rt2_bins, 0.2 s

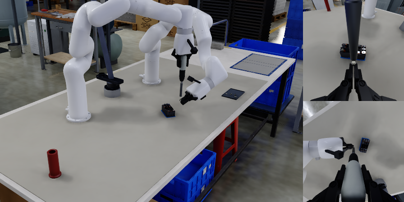R 444 57 282, 2 -1 -100, -44 -90 0, 36. L 458 79 62, -44 -77 -47, -87 50 0, 3. Camera 1234 -1352 788, -52 75 -41, 82 58 2

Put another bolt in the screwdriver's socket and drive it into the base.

0 128 128 124 128 128 130 255 128 128 128 128 128 128 255
